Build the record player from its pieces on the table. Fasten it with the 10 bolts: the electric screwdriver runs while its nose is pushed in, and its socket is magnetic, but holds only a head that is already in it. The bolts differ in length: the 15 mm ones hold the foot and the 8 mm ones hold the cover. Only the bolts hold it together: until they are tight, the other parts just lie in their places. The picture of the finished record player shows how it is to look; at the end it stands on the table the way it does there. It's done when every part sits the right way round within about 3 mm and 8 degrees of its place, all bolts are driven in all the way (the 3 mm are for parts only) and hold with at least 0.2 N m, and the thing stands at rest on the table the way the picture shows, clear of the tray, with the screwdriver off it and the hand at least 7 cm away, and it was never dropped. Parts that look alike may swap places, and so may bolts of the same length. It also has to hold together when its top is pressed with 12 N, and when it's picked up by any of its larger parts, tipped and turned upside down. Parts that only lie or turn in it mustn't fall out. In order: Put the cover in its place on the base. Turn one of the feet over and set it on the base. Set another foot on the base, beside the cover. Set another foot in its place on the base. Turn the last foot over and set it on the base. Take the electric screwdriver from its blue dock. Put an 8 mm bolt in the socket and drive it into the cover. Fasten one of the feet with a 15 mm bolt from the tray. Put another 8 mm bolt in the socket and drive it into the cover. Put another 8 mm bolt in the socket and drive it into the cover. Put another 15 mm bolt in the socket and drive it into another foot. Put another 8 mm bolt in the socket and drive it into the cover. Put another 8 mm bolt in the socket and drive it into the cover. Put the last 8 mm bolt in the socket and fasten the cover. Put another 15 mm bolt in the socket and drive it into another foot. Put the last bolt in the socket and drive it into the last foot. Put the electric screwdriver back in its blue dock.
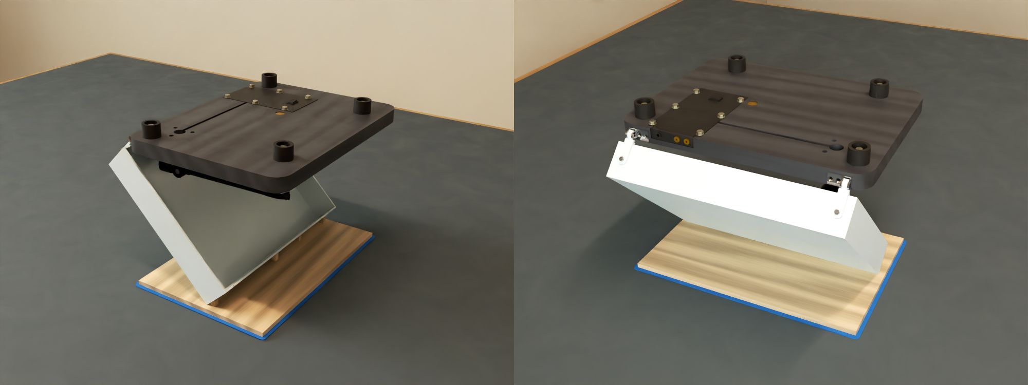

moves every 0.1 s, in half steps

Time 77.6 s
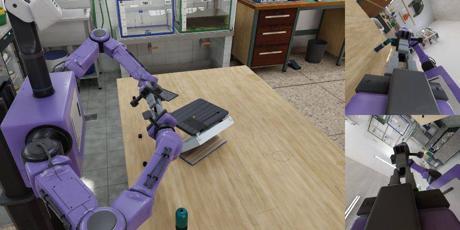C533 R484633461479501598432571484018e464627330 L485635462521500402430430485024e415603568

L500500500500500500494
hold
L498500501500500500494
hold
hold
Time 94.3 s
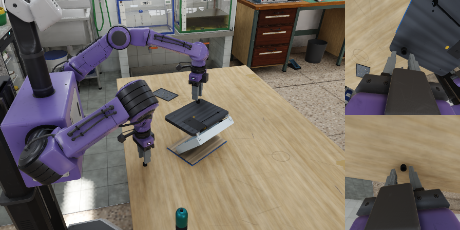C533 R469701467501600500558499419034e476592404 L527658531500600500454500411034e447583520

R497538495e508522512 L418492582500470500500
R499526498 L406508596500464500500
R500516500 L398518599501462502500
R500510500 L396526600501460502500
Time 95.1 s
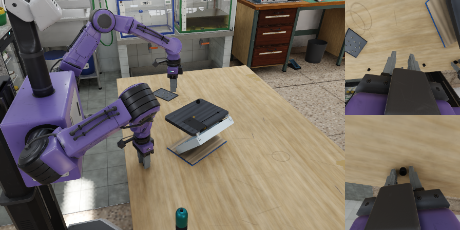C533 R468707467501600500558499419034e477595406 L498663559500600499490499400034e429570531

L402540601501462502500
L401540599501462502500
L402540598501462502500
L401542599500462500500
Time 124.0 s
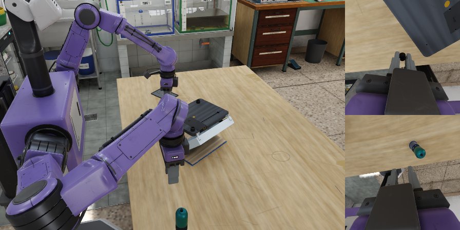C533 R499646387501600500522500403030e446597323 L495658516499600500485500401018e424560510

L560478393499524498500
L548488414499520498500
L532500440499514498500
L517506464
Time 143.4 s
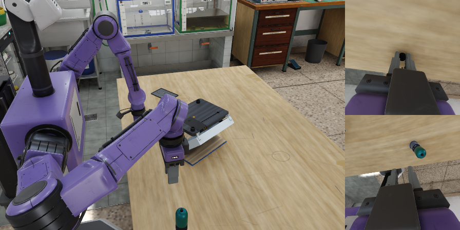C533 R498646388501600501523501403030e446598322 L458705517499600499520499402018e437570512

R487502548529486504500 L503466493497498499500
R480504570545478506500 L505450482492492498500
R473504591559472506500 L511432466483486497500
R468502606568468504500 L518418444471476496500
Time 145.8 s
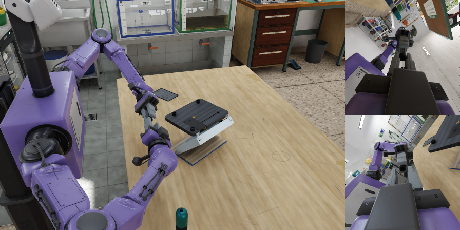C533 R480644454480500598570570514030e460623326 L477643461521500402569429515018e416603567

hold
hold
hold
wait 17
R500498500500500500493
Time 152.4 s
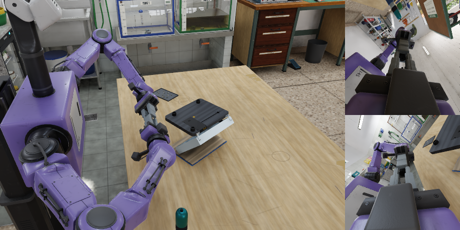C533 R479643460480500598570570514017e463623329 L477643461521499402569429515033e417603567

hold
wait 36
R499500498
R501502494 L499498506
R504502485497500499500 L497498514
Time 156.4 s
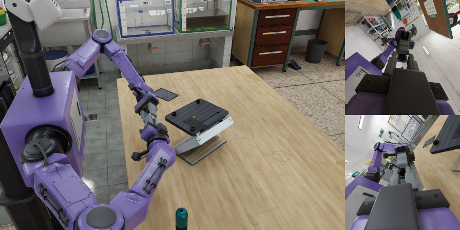C533 R479643460480500598570570514017e463623329 L477644461521499402569429515030e417604567

R511502473487500502500 L495500528504500499500
R516504463475502505500 L492502542509500499500
R521506452455502512500 L489504558521500495500
R523508445440504514500 L486504575533502492500
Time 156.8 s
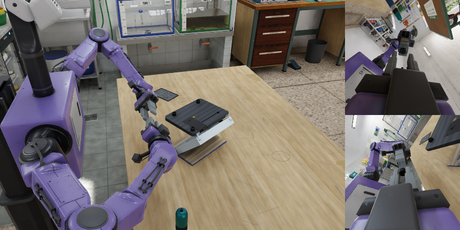C533 R481644455480509598568573507017e460619326 L476644466521502402568428513030e412602569

R530510441428508518500 L484506586551504487500
R533510439419514519500 L482508594565508485500
R538510435413518518500 L482510602575510483500e427380450
R539508432414522515500 L483510603580514482500e434378436
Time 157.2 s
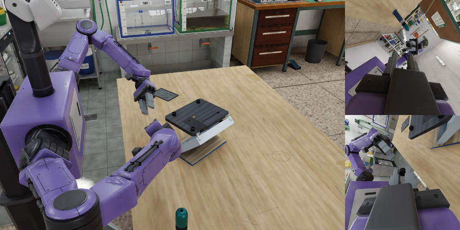C533 R485645446482543588560576475017e455605326 L473645479519528406562423489030e400590567

R535506438423522511500 L483508596572514485500e442422457
R531504445435520508500 L486506582563514489500e444504507
R525502454444518507500 L489504573553514493500e452564543
R524502457447518504500 L490504574552514491500e463586552
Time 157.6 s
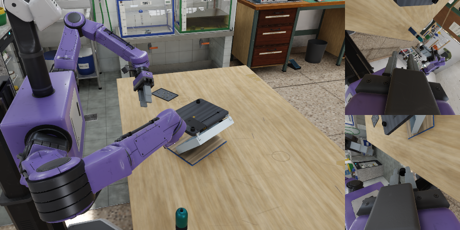C533 R490646437487571569552564443017e452589331 L471646492515557419555427459030e391585565

R526502449440524504500 L491504591561518490500e472574541
R531502435429528502500 L489504604571522490500e482550524
R534500426422534500500 L484504615578526493500e495528513
R536498425418536497500 L483502621581530495500e503514505
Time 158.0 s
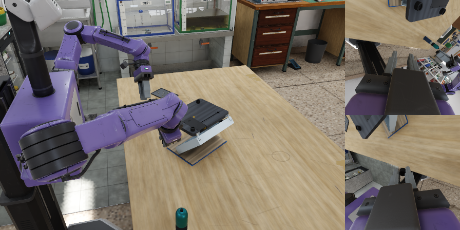C533 R494647428492590543541542419017e449575341 L469646506511580441545443432030e387595570

R535496430423536494500 L484500625582532500500e513504501
R532496440432532493500 L484500622580534504500e519500499
R523496453448524494500 L484496612574534505500e522500500
R515496465463518496500 L486496597565530507500e520502501
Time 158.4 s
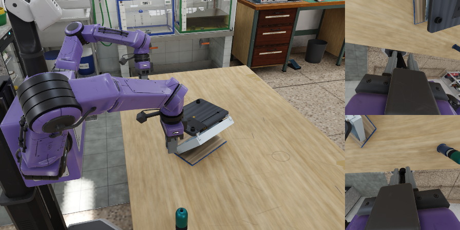C533 R499646418499600509526509404017e444563357 L466646524504597476532476408030e389596570

R510496479 L490494574551524507500
L494496552535516505500e513502501
L496496529521510503500
hold
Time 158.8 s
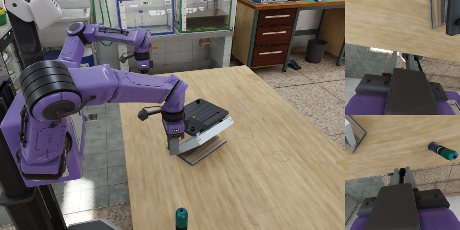C533 R500646416500600500522500402017e444561361 L465645534500600497522498402030e391596570

hold
hold
hold
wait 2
L500498500
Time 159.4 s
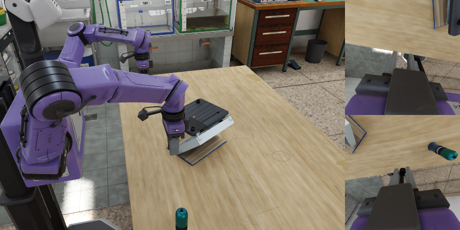C533 R500646416500600500522500402017e444561361 L465645535500600500521500402030e391596571

R500490500e500488500 L500490500
R500474500e500472500 L500474500e502472499
R500454500e500452500 L500454500e502452499
R500436500e500434500 L500436500e502434499
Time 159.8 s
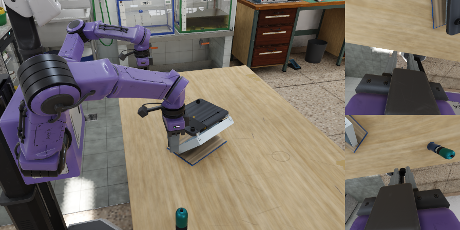C533 R500642416500600500522500402017e444558361 L465641535500600500521500402030e391593571

R500424500e500422500 L500424500e502424499
R500420500e500418500 L500420500e503418501
R500424500e502418499 L500424500e501422502
R500436500e506426498 L500434500e502432503
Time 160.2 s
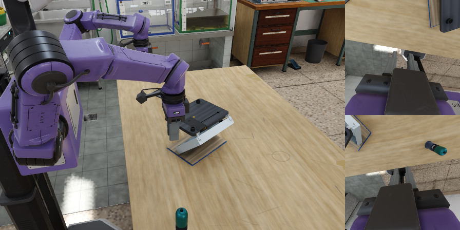C533 R500630416500600500522500402017e443548362 L465629535500600500521500402030e391582570

R500452500e508440497 L500452500
hold
hold
hold
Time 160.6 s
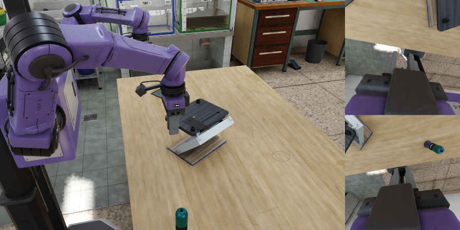C533 R500625416500600500522500402017e444540361 L465624535500600499521500402030e391575570

hold
hold
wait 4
R499500503 L497498502 B500500504
R500500507500498500500 L492498506500498500500 B499500511
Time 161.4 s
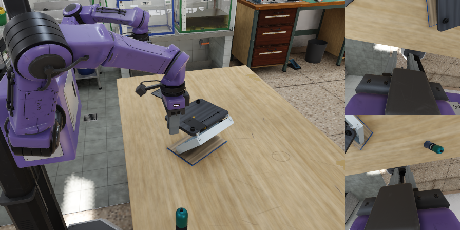C533 R500625416500600500522500403017e444540361 L465624535500600500521500402030e391575570

R502500518500494500500 L485500513500496500500 B498500520
R503498529499492498500 L475500520500494500500 B497500527
R503498537499492498500 L468500524500492500500 B497500533
R501498538499492498500 L466500525500492500500 B497500540
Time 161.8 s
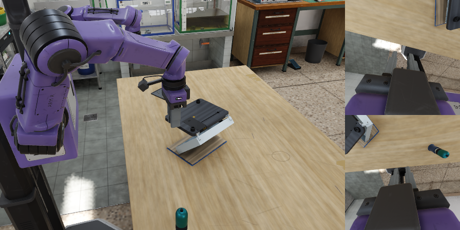C533 R501625427501600500532499405017e449540368 L455624542500600499530500405030e378578571

R501500538500492500500 L467500523500490500500e472546512 B496500547
R501500538500490500500 L467500520501490502500 B496500554
R498500536500490500500 L466500518501490502500 B495500559
R496500534502492499500 L467500515501492502500 B494500565
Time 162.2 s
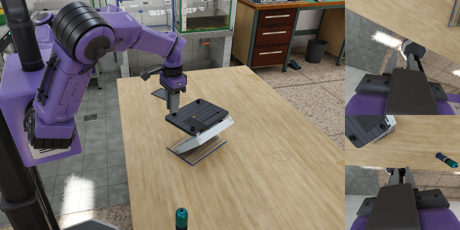C533 R499625449501600499549499413017e459540382 L433624553500600500548500412030e353585570

R495500532502492499500 L469500514500492500500 B493500570
R493498529502492499500 L468498510500492500500 B494500575
R492498527 L470498509 B494499579
R494498526500494500500 L473500506500494500500 B493499582
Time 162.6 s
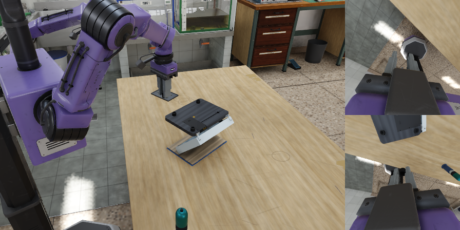C533 R491625476501600500569499427017e467540401 L401624560500600499568499426030e322595560

R491500523500494500500 L478500500497494499500 B492499585
R491500518 L487500487493490497500 B492499588
R490498514500496500500 L494498477488488493500 B492499590
R491500511 L500498476488488493500 B492499592
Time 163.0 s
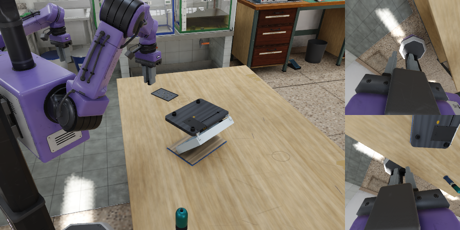C533 R475625502501600500586499448017e470540424 L366624558502600497586496449030e291601540

R493500507501496502500 L504498481491490494500 B492499592
R495500506 L503498486494494495500 B492499593
L500498493498496497500 B492499592
R500500500500500500500 B492499591
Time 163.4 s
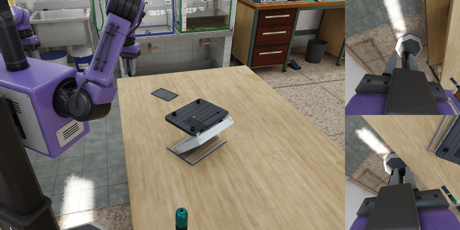C533 R451625523500600501596500473017e468540446 L334624546508600495597491476030e265604511

L497500502501502502500 B492499589
R505500497 L496500505503504505500 B493499587
R508500494500502500500 L495500511503506508500 B493499584
R513500494 L493500514505508511500 B493499581
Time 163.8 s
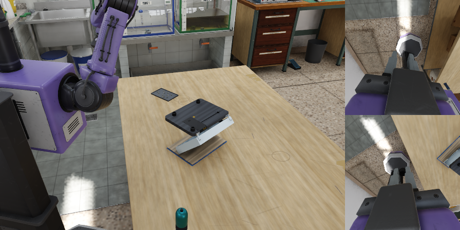C533 R427625535501600501600499497017e461540465 L306624530507600497600493499030e248603479

R514500493500504500500 L490500517505510514500 B493499577
R516498492500504500500 L493500514503512512500 B494499572
R519498492500506500500 L503500515 B495499567
R524500493500506500500e518502488 L512500518501508504500 B495499562
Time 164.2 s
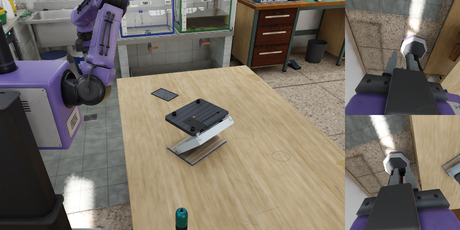C533 R406625540500600501599499516017e453540478 L285624514501600499599499514030e241598451

R527500494500506500500 L519500521501506502500 B495499557
R530500494500506500500 L522500521500508500500 B496499551
R532500493500506500500 L523498523500508500500 B496499544
R533500495500508500500 L524498525500508500500 B497499537
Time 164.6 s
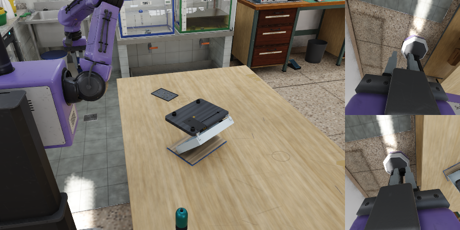C533 R393625541500600501596500527017e449540485 L276624501500600499597500525030e240591431

R534500496500508500500 L525500529500508500500 B497499530
R537500494500510500500 L526498531502508499500 B499499523
R537500494500510500500 L527500532502510499500 B499499516
R538500496500510500500 L525500534502510499500 B500500509
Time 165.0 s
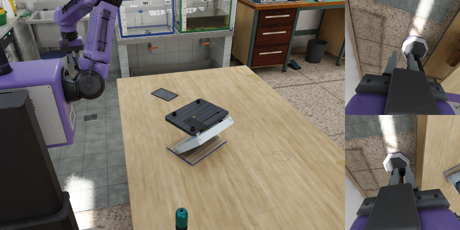C533 R391625541500600501596500529017e448540487 L275624498500600499596500528030e241584425

R538500496499508498500 L524500532500510500500 B503500503
R535500495499508498500e525502488 L522500529500508500500e515456526 B512500500
R528500498 L520500525500506500500 B524500500
R517504503 L512502521500504500500 B538500503
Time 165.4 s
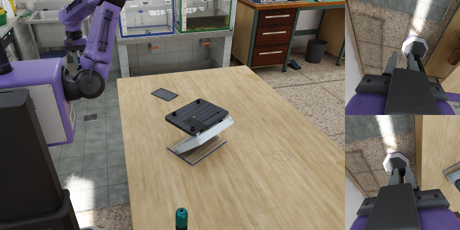C533 R396624543500600501597499524017e451540489 L278624506500600500597500523030e242577433

R504504509 L503504515 B549500505
R496504508 L496504508 B558500504
B564500503
B569500503
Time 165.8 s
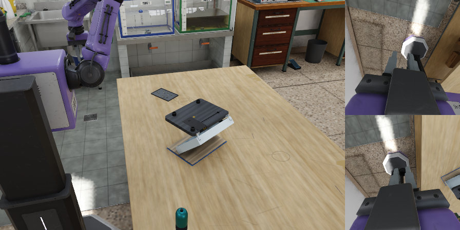C533 R391625565501600501597499524017e446540510 L273624529500600499598500522030e238576455

B571501503
B571501503
L499500503 B568501502
R502498499501502502500 L499500503 B562501500
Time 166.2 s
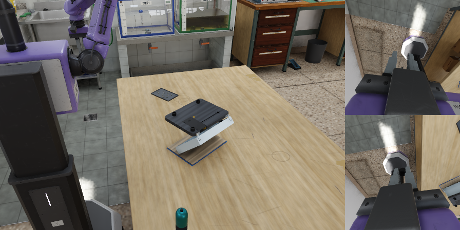C533 R384625593501600500597499525017e440540538 L266624556500600499597500523030e232576481

B554501500
R505496494 L503498498 B543500499
R507498493 L505498497 B532500499
L505498497 B519500499
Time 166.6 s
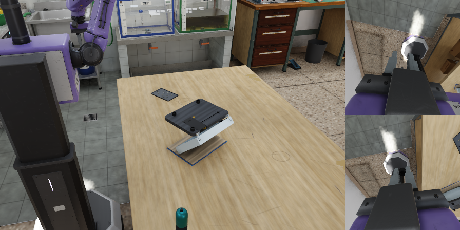C533 R381625611500600501597500524017e436540555 L262625575501600499597500522030e228576500

B508500499
R504496492 L502498496502502499500 B501500493
R512496492500502500500 L508496502502504499500 B501500486
R524498493500506500500 L517498515500506500500 B503500476
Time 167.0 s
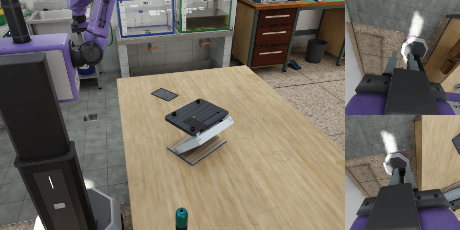C533 R382625612500600501597500522017e437540556 L263624577501600500598499521030e227576504

R534502496500508500500 L526500531500508500500 B505500468
R541504496500510500500 L530502537498510501500 B506500460
R542502491500510500500e533506480 L534500535500510500500 B507500454
R539498486499510498500e549518491 L534498525501510502500 B508500447
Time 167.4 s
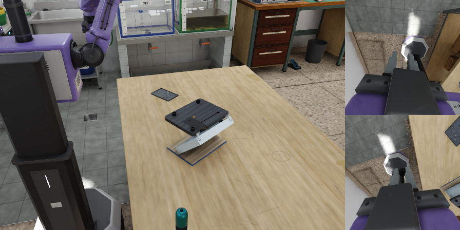C533 R398625610500600501600500508017e445540546 L275624594500600499600500506030e231571524

R536498482499510498500e561530497 L533498524503510501500 B509500440
R533500485499510498500e568538497 L533500524502510499500 B510500434
R533502485500510500500e569542494 L533502524500508500500 B510500428
R530502484500508500500e564544490 L532500519500508500500 B511499423
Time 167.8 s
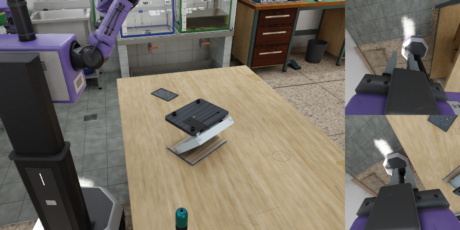C533 R422625602501600501599499485017e461545532 L299624613500600499599500483030e241568554

R526500482500508500500e557542488 L531498513500508500500 B512499419
R523500480e547540487 L527498508 B513499416
R519500485500506500500e538534489 L524498508500506500500 B513499414
R513500487e531530489 L519500506 B514499410
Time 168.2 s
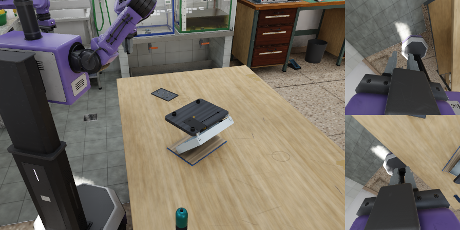C533 R447625586501600501591499459017e474551508 L331624630500600499591500458030e261566587

R509500489500504500500 L517500503500504500500 B514499409
R507500488e518520490 L514500500 B514499409
R506500491 B514499409
L504498499502502499500 B514499410
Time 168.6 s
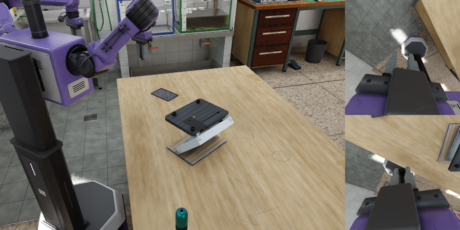C533 R467625565501600500577500437017e475554482 L367624638499600499576500435030e288565615

L500500500 B513499412
R498500504 L496500501 B513499415
R497498507e492488510 L491500501500498500500 B512499418
R495498511500498500500e488480518 L487498502500496500500 B512499422
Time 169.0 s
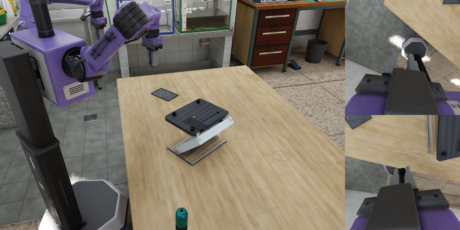C533 R479625542501600500560499420017e468555461 L400624637500600500558500419030e317565633

R496498515500496500500e482474524 L483500504 B511499427
R495500518500494500500e480468531 L479500505500494500500 B511499432
R497500524500494500500e478464539 L475500510500494500500 B509499438
R498500528500494500500e477460545 L472500512500492500500 B508499445
